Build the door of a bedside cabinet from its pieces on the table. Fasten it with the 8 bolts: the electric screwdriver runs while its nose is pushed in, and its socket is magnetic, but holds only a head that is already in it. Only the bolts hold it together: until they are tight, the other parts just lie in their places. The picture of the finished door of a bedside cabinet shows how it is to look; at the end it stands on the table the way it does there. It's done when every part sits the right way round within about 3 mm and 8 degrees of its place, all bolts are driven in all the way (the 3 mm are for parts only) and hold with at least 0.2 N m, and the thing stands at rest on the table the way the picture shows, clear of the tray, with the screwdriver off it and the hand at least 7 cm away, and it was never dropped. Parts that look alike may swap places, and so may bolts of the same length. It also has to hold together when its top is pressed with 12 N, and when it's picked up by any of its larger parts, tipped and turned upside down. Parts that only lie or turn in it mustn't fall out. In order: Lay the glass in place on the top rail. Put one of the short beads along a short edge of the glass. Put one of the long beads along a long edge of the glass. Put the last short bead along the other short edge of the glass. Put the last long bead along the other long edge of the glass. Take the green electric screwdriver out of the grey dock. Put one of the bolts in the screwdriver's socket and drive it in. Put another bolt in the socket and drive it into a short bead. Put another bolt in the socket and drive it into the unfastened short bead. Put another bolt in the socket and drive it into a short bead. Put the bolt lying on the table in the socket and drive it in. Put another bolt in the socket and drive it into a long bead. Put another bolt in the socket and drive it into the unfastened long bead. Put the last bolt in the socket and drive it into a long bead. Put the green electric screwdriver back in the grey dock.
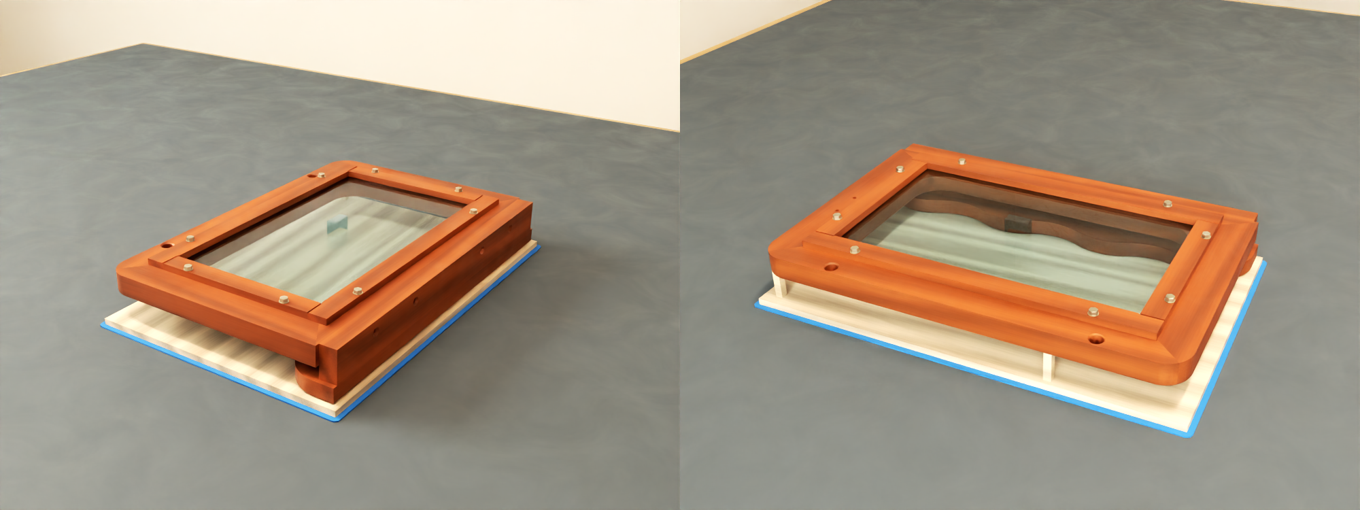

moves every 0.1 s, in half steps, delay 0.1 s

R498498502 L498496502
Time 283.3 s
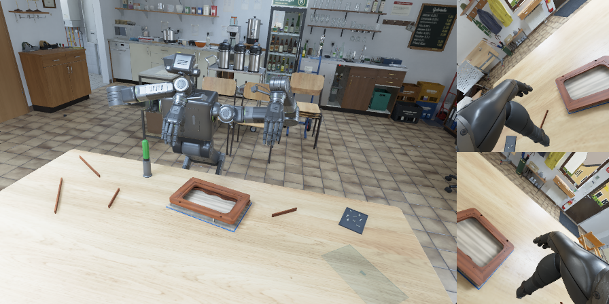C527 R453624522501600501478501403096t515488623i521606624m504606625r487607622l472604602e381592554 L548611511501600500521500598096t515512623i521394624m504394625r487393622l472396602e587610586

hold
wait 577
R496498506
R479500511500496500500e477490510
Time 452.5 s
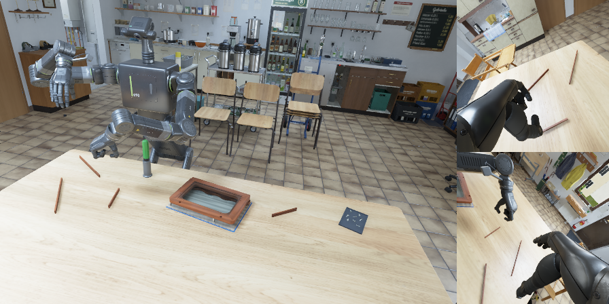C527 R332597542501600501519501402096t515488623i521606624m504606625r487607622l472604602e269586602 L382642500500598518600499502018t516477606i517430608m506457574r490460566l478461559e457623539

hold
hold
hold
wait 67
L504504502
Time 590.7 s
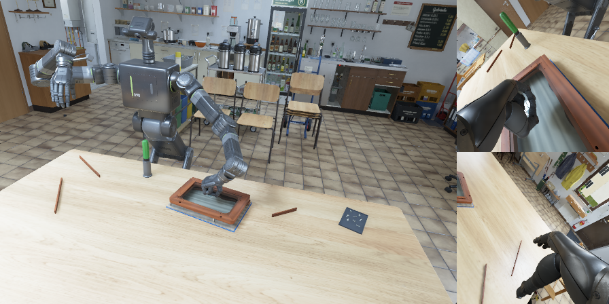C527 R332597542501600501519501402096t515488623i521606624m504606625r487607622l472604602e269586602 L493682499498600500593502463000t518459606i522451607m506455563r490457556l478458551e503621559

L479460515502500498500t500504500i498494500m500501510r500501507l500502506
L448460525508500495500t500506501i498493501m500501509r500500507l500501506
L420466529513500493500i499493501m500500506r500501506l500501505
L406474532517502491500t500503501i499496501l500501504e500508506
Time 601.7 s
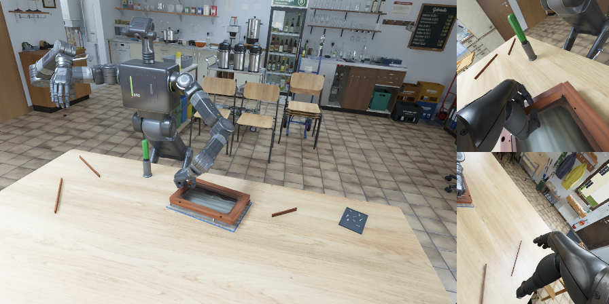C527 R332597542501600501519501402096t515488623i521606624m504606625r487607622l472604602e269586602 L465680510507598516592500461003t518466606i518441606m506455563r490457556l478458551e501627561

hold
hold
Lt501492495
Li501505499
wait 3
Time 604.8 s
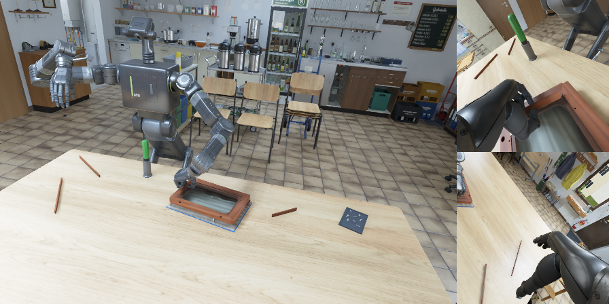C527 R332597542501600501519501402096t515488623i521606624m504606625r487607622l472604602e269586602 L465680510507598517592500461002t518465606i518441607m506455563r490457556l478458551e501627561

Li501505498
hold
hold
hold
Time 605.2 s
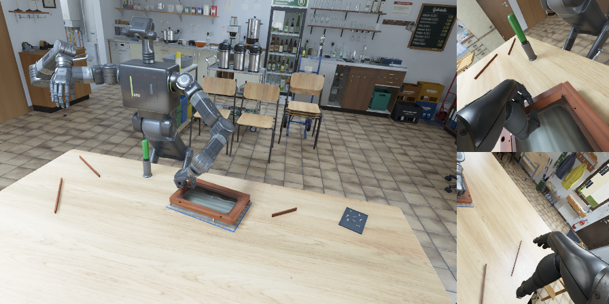C527 R332597542501600501519501402096t515488623i521606624m504606625r487607622l472604602e269586602 L465680510507598516592500461002t518465606i518441607m506455563r490457556l478458551e501627561

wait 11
Lt502491494
hold
hold
hold
hold
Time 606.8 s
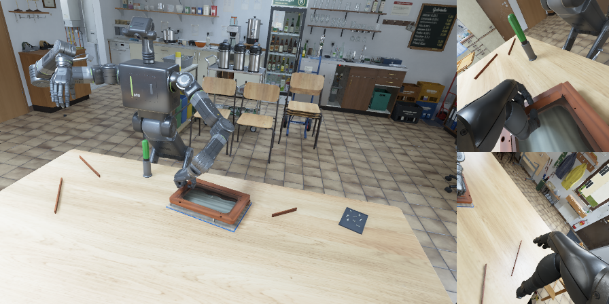C527 R332597542501600501519501402096t515488623i521606624m504606625r487607622l472604602e269586602 L465680510507598516592500461002t518465606i518441607m506455563r490457556l478458551e501627561

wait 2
Li501504499
hold
Lt501491494
hold
Lt501492495i500505498
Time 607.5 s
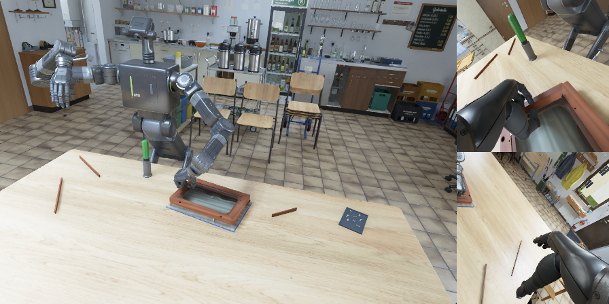C527 R332597542501600501519501402096t515488623i521606624m504606625r487607622l472604602e269586602 L465680510507598516592500461002t518465606i519440608m506455563r490457556l478458551e501627561

hold
hold
hold
hold
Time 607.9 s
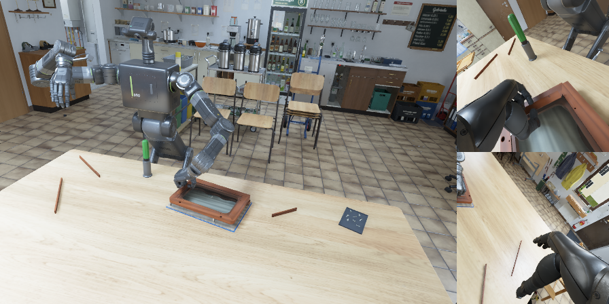C527 R332597542501600501519501402096t515488623i521606624m504606625r487607622l472604602e269586602 L465680510507598516592500461002t518465606i518440608m506455563r490457556l478458551e501627561

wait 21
Lt500492495
hold
hold
Lt501492495
hold
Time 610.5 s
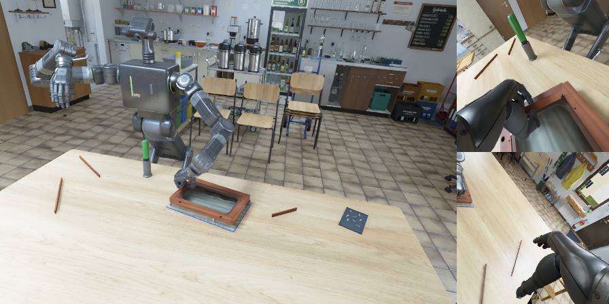C527 R332597542501600501519501402096t515488623i521606624m504606625r487607622l472604602e269586602 L465680510507598517592500461002t517465606i518440608m506455563r490457556l478458551e501627561

hold
hold
hold
hold
hold
hold
Li501506498
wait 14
L500500502500500498500
L498502502500498496500
L498506502500498494500
L496510502500498494500
L498510502500498494500
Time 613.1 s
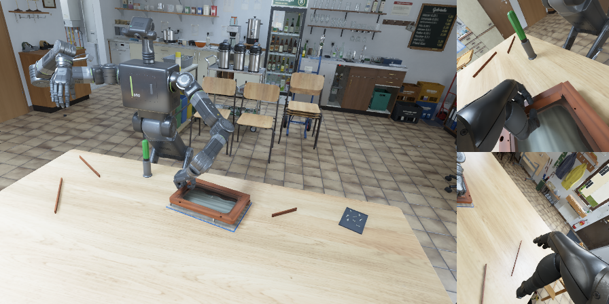C527 R332597542501600501519501402096t515488623i521606624m504606625r487607622l472604602e269586602 L465682510510598517592497462002t517465606i518440608m506455563r490457556l478458551e501627561

L498508502500498494500
L498506502
L498504502
L500504502
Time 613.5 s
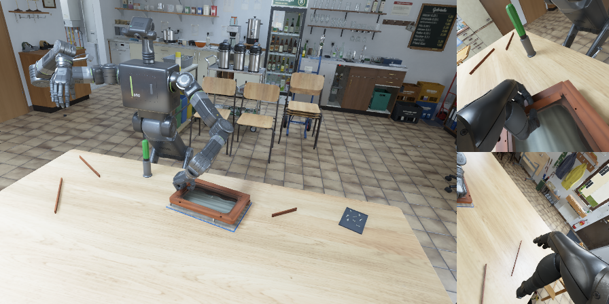C527 R332597542501600501519501402096t515488623i521606624m504606625r487607622l472604602e269586602 L464683510512598517593495463002t517465606i518440608m506455563r490457556l478458551e500628561

L500504502t502493496
L500504502t501496498i501503499
Lt500500501i500500501
Lt500501500i500499500
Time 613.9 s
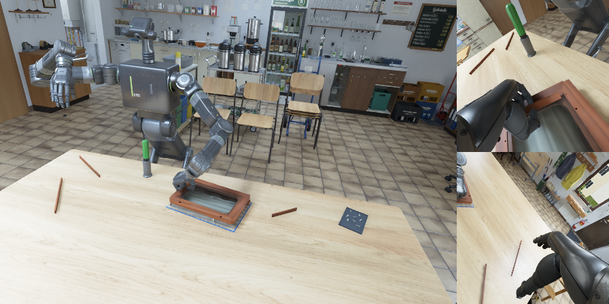C527 R332597542501600501519501402096t515488623i521606624m504606625r487607622l472604602e269586602 L464683510512598517593495463003t518465606i519440607m506455563r490457556l478458551e500628561

Lt499502500i499498500
Lt500503501i500497500
Lt500503501
Lt500503501i499496501
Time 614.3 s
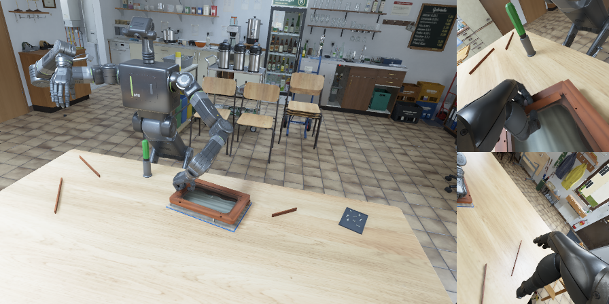C527 R332597542501600501519501402096t515488623i521606624m504606625r487607622l472604602e269586602 L464684510512598517593495463007t517468606i518439607m506455563r490457556l478458551e500628561

Lt500500499i499497501
Lt499504499i498492501m500501503r500501502l500501501
Lt500504500i499492501m500501506r500501504l500501503
L500490502i499492502r500503505l500502506
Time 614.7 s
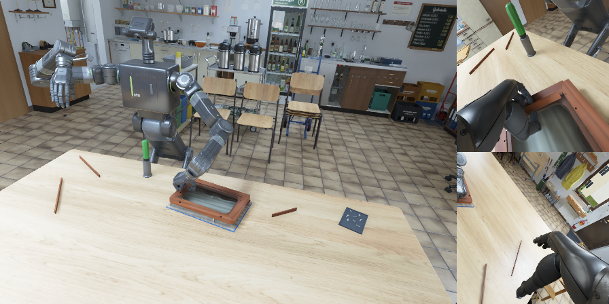C527 R332597542501600501519501402096t515488623i521606624m504606625r487607622l472604602e269586602 L464684510512598517593495463012t517472606i517434607m506456565r490458558l478459552e500628561

L500478502i499494502m500500506r500501506l500500504
L502470502i499498501m500500506l500500502
L502470502i500502500r500500504l500500502
L500478502i501504499m500500503
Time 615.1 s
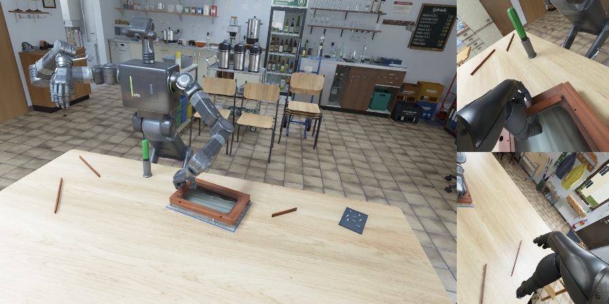C527 R332597542501600501519501402096t515488623i521606624m504606625r487607622l472604602e269586602 L465680510512598517593495463016t517474606i517429608m506456573r490459564l478460556e501627561

L500488502r500500502
Ll501501502
Lr500500501l501501502
hold
hold
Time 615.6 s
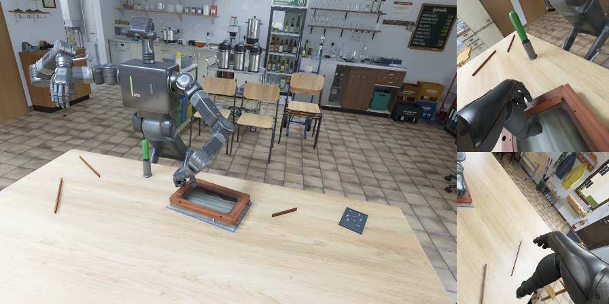C527 R332597542501600501519501402096t515488623i521606624m504606625r487607622l472604602e269586602 L465678510512598517593495463014t517473606i518432607m506456574r490460566l479461559e501626561

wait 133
L500504500500500502500
L502514500502502506500
L502522498502504506500
L502522498502504506500
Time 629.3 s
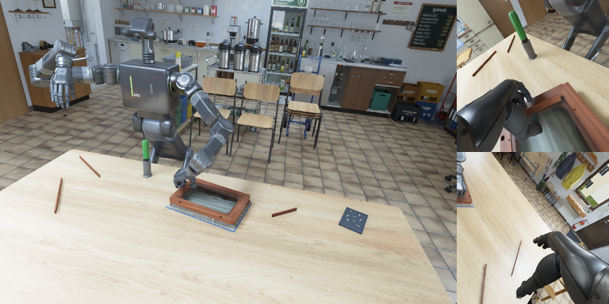C527 R332597542501600501519501402096t515488623i521606624m504606625r487607622l472604602e269586602 L465681509510598518592498462014t517473606i518432607m506456574r490460566l479461559e500627560

L502516498
L504508500
hold
L504498502
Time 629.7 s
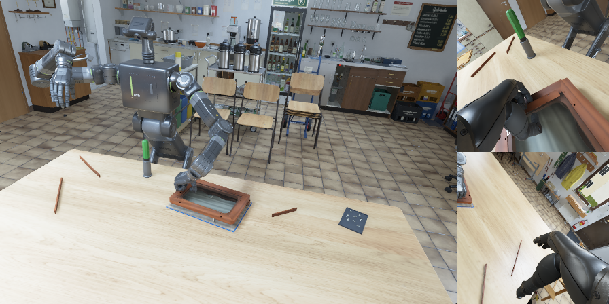C527 R332597542501600501519501402096t515488623i521606624m504606625r487607622l472604602e269586602 L465683509508598518592499461014t517473606i518432607m506456574r490460566l479461559e499628560

hold
L504498504
hold
L502498502
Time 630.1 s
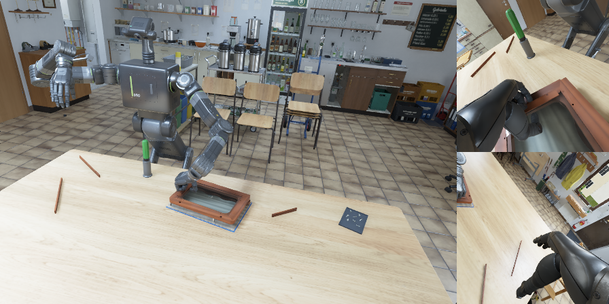C527 R332597542501600501519501402096t515488623i521606624m504606625r487607622l472604602e269586602 L466683509509598518592499461014t517473606i518432607m506456574r490460566l479461559e500628560

L502498500
hold
hold
hold
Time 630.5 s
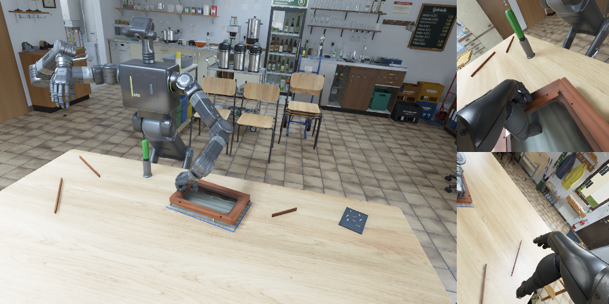C527 R332597542501600501519501402096t515488623i521606624m504606625r487607622l472604602e269586602 L466683509509598518592499461014t517473606i518432607m506456574r490460566l479461559e500628560

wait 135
Rm500497500
Ri498500500m500480498r500487501l500497502
Ri496500500m500453483r500460494l502476507
Ri495500500m502444459r502439468l506444494
Rm502460454r503448451l507439465
Ri498500500m502484467r502475452l504461454
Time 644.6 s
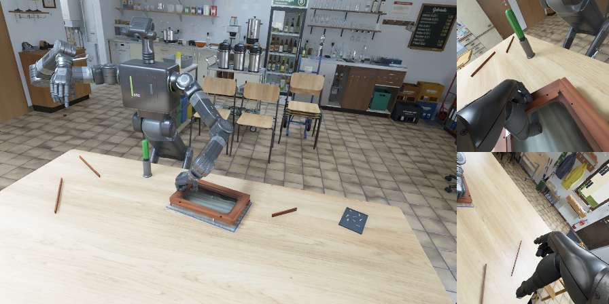C527 R332597542501600501519501402076t515488623i517605624m505551598r488553604l476562606e269586602 L466683509509598518592499461014t517473606i518432607m506456574r490460566l479461559e500628560

Rr501495473l502490464
Rm500499496l500500488
Rl501500498
Rm500500499l501500498
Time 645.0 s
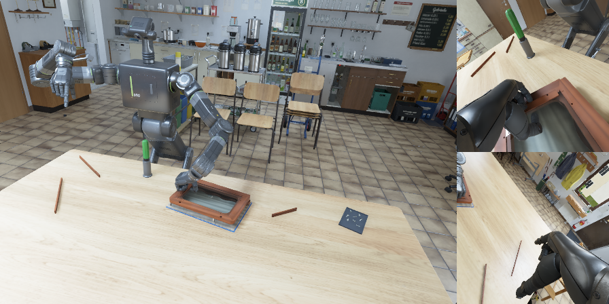C527 R332597542501600501519501402072t515488623i516605624m506543575r490540566l479538563e269586602 L466683509509598518592499461014t517473606i518432607m506456574r490460566l479461559e500628560

Rl500501497
Rl500501497
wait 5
L498496502
L496494504
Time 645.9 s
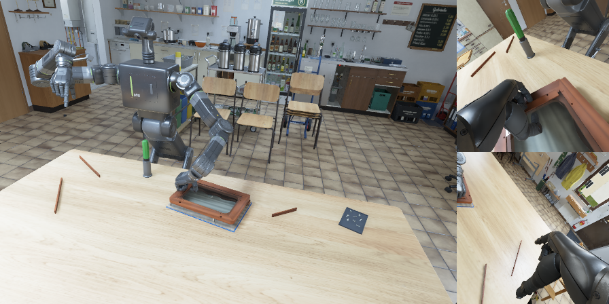C527 R332597542501600501519501402072t515488623i516605624m506544574r490540566l478539560e269586602 L466683509509598518592499461014t517473606i518432607m506456574r490460566l479461559e500628560

L496480504
L496464502
L496444500500492500500
L494434500500480500500
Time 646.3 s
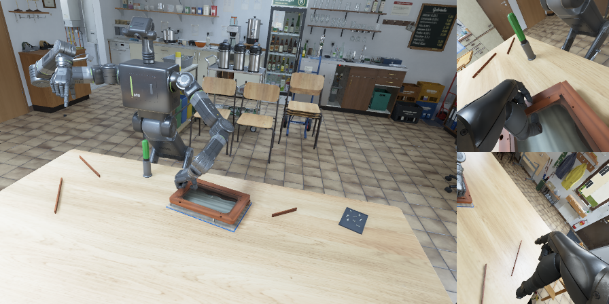C527 R332597542501600501519501402072t515488623i516605624m506544574r490540566l478539560e269586602 L465678509508598518593499462014t517473606i518432607m506456574r490460566l479461559e501626560

L492438499500470500500
L490452497500462500500
L490468497500458500500e528488524
L490474497500458502500
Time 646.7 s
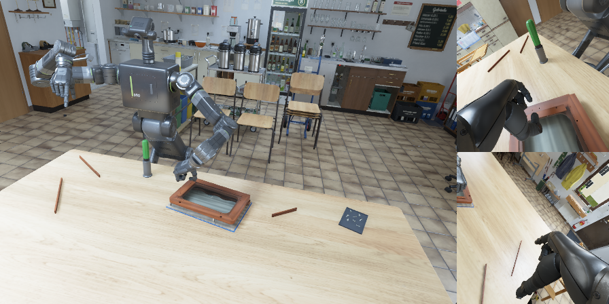C527 R332597542501600501519501402072t515488623i516605624m506544574r490540566l478539560e269586602 L464668509504598520599499484014t517473606i518432607m506456574r490460566l479461559e506624564

L490478499500458502500
L486478499500458502500
L488476499498458500500
L488476499498458500500
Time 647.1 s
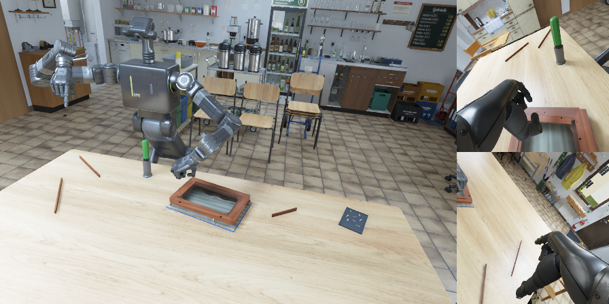C527 R332597542501600501519501402072t515488623i516605624m506544574r490540566l478539560e269586602 L461664508498598520599499512014t517473606i518432607m506456574r490460566l479461559e511622569

L488476499500458500500
L488478499500458500500
L488478499500458500500
L488478499500458500500
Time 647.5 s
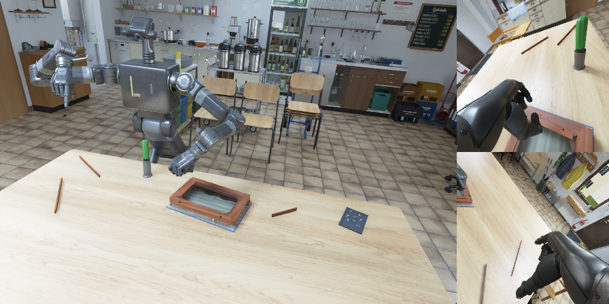C527 R332597542501600501519501402072t515488623i516605624m506544574r490540566l478539560e269586602 L458660508493598518591499543014t517473606i518432607m506456574r490460566l479461559e516620575

L488476499500458500500
L488478501498458500500
L488478501498458500500
L486480501500458500500
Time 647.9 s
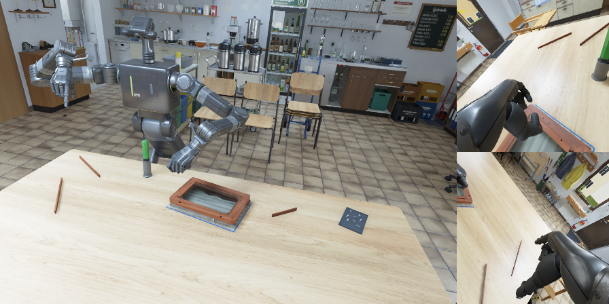C527 R332597542501600501519501402072t515488623i516605624m506544574r490540566l478539560e269586602 L456656507489598515577499563014t517473606i518432607m506456574r490460566l479461559e521615579

L486478499500458500500
L486478497500458500500
L486476499500458500500
L486476499500458500500
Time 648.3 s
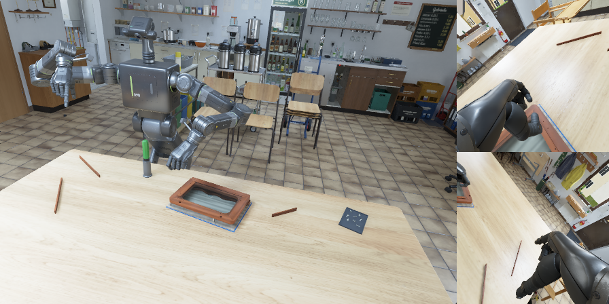C527 R332597542501600501519501402072t515488623i516605624m506544574r490540566l478539560e269586602 L454653507485598512557498582014t517473606i518432607m506456574r490460566l479461559e523612581

L486476497500458500500
L486476497500458500500
L486476497500458500500
L486476499500458500500
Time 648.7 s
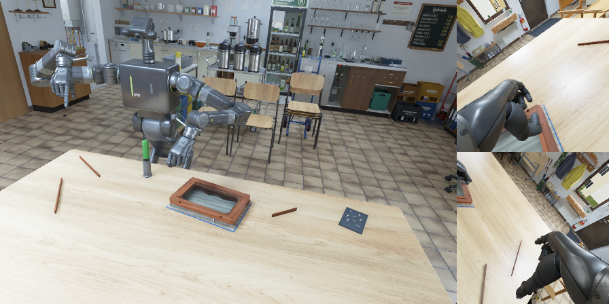C527 R332597542501600501519501402072t515488623i516605624m506544574r490540566l478539560e269586602 L451648506483598507532499595014t517473606i518432607m506456574r490460566l479461559e523612581

L486478499500458500500
L486478499500458500500
L486480499500458498500
L486478499500458498500
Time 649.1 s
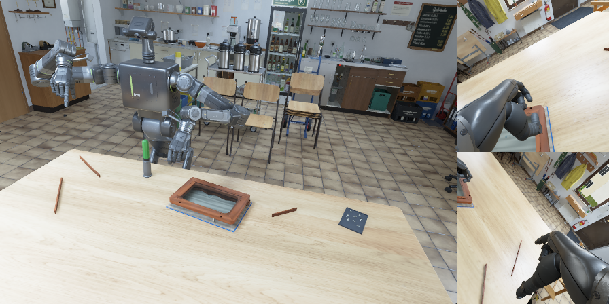C527 R332597542501600501519501402072t515488623i516605624m506544574r490540566l478539560e269586602 L449644505482598502501499600014t517473606i518432607m506456574r490460566l479461559e520616577

L486478499500458500500
L486476499500458500500
L488478499500458498500
L486478499500458498500
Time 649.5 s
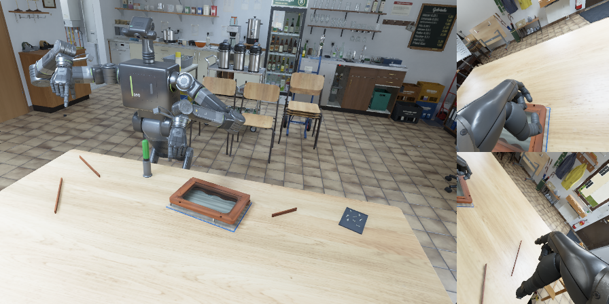C527 R332597542501600501519501402072t515488623i516605624m506544574r490540566l478539560e269586602 L447640505482598497476499597014t517473606i518432607m506456574r490460566l479461559e513621570

L488480499500464498500
L488484499500472500500
L494490500500482500500
hold
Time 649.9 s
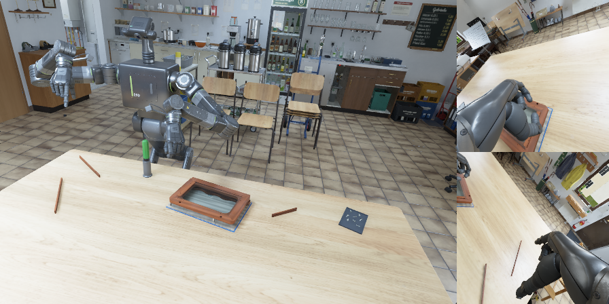C527 R332597542501600501519501402072t515488623i516605624m506544574r490540566l478539560e269586602 L445638504483598493457499590014t517473606i518432607m506456574r490460566l479461559e506624564

L500498502
L500498502
hold
hold
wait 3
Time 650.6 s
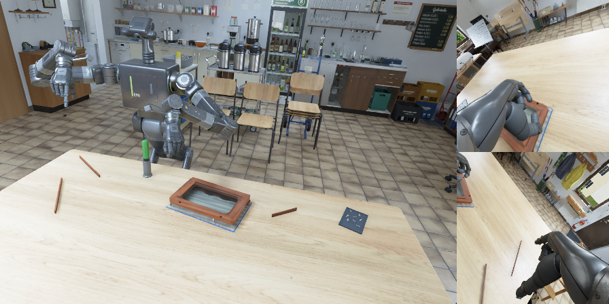C527 R332597542501600501519501402072t515488623i516605624m506544574r490540566l478539560e269586602 L445637504483598493457499590014t517473606i518432607m506456574r490460566l479461559e505625564

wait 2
R502500502500500498500
R508500505503500492500
R516502507505502486500
R525504512509504479500e498502506
R533504514512504471500
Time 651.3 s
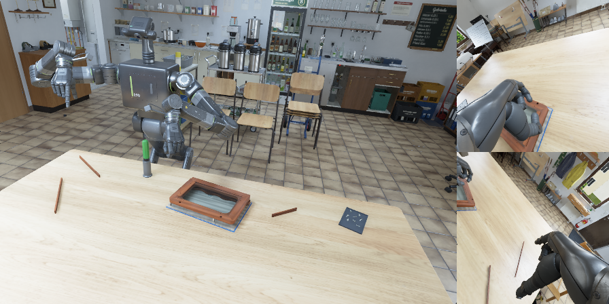C527 R335597543509600504518503402072t515488623i516605624m506544574r490540566l478539560e269587603 L445637504483598493457499590014t517473606i518432607m506456574r490460566l479461559e505624564

R541502519517506461500e493506514
R549500523521508453500
R554494528526512448500e493508516
R558484530532514440500 Le502492500
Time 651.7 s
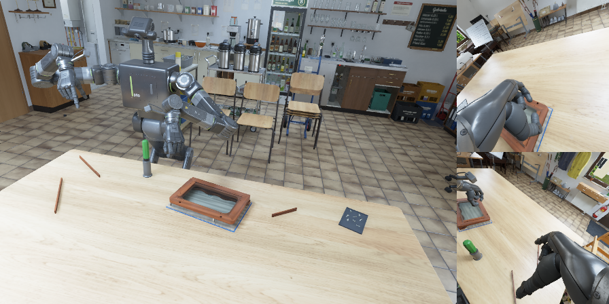C527 R347597549541589517514512402072t515488623i516605624m506544574r490540566l478539560e268588605 L445637504483598493457499590014t517473606i518432607m506456574r490460566l479461559e505625563

R560474530539518432500e492508524
R560462530547522427500
R556450528554524421500e490510525
R549436521562526418500
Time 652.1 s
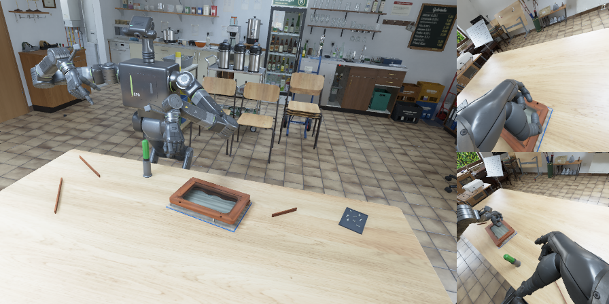C527 R361588555581550531512537408072t515488623i516605624m506544574r490540566l478539560e267590609 L445638504483598493457499590014t517473606i518432607m506456574r490460566l479461559e506624564

R535422512572530413500e490512529
R520410499580532409500
R503406484589534406500e490510535
R482406467597534402500
